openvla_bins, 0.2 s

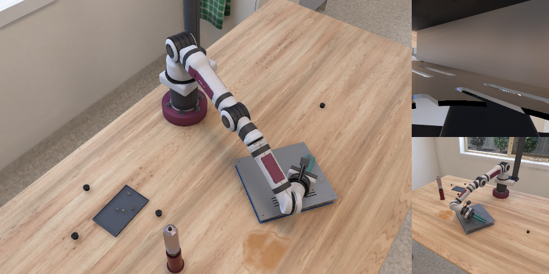R 336 73 1159, 44 -43 79, -88 -37 29, 6. Camera 986, 1 -63 -77

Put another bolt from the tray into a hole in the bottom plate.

128 129 129 128 128 128 0
